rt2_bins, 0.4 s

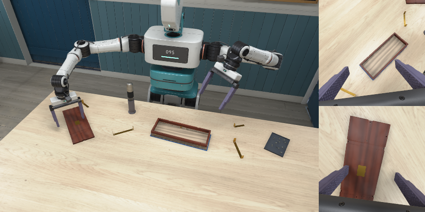R 497 -494 51, 1 0 -100, 70 -71 1, 128. L 406 257 271, 30 -34 -89, -66 -74 6, 128. Base. Camera 1334 226 938, -76 -18 -62, -24 97 0

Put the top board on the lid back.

0 107 141 128 128 129 119 0 128 128 128 128 128 128 0 128 128 128
